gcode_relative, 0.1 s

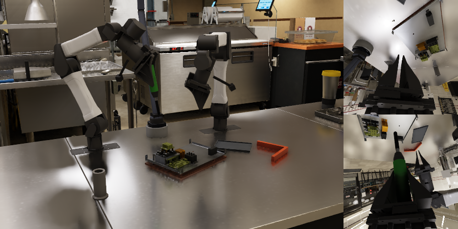R 229 -100 1048, 45 60 -66, -78 63 5, 30. L 265 89 941, -14 -34 -93, 91 -42 2, 9. Camera 1538 -589 1307, -89 38 -26, 40 92 -2

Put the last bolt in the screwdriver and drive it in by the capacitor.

T1 G91 G1 X0.0 Y0.0 Z0.0 A0.0 B0.0 C0.0 S20.3
T2 G91 G1 X-0.9 Y4.0 Z-7.3 A1.8 B-3.0 C-6.3 S8.8
